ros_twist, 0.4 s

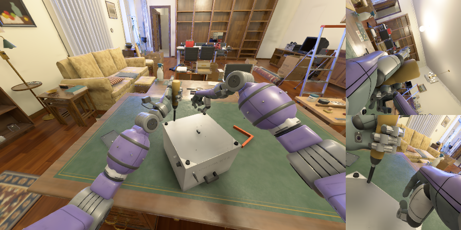R 652 -41 248, -1 21 -98, 73 67 14, 2, tips 17 35 106, 18 59 108, 6 44 74, -10 40 66. L 637 15 364, 34 -89 31, -94 -33 6, 0, tips 65 -96 79, 21 -32 81, 5 -27 64, -11 -28 57. Base. Head 8 37. Camera 172 12 569, 79 11 -60, 14 -99 0

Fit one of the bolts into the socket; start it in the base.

right_twist: {linear: {x: 0.000, y: 0.000, z: 0.000}, angular: {x: 0.00, y: 0.00, z: 0.00}}
right_gripper: {position: 0.002}
right_thumb: {thumb_x: 0.000, thumb_y: 0.000, thumb_z: 0.000}
right_index: {index_x: 0.000, index_y: 0.000, index_z: 0.000}
right_middle: {middle_x: 0.000, middle_y: 0.000, middle_z: 0.000}
right_ring: {ring_x: 0.000, ring_y: 0.000, ring_z: 0.000}
left_twist: {linear: {x: 0.001, y: 0.001, z: -0.002}, angular: {x: 0.00, y: 0.00, z: 0.00}}
left_gripper: {position: 0.000}
left_thumb: {thumb_x: 0.000, thumb_y: 0.000, thumb_z: 0.000}
left_index: {index_x: 0.000, index_y: 0.000, index_z: 0.000}
left_middle: {middle_x: 0.000, middle_y: 0.000, middle_z: 0.000}
left_ring: {ring_x: 0.000, ring_y: 0.000, ring_z: 0.000}
cmd_vel: {linear: {x: 0.000, y: 0.000}, angular: {z: 0.000}}
head: {pan: 0.00, tilt: 0.00}
